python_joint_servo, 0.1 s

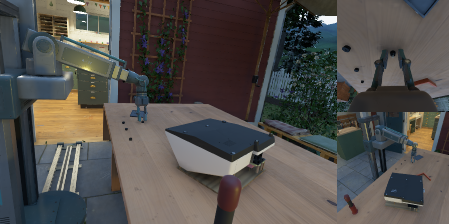R joints -13 73 26 29 -11 -73 90, 541 68 784, 5 -17 -98, 96 27 0, 26. Torso joints 668. Base. Camera 263 -1073 1163, 35 90 -26, 94 -34 10
arm.servo_j([-0.220, 1.274, 0.026, 0.029, -0.184, -1.268, 1.575])
arm.gripper.move(0.026)
torso.move(0.668)
base.move(0.000, 0.000, 0.000)

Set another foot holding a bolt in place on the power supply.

arm.servo_j([-0.136, 1.281, 0.027, 0.030, -0.001, -1.280, 1.436])
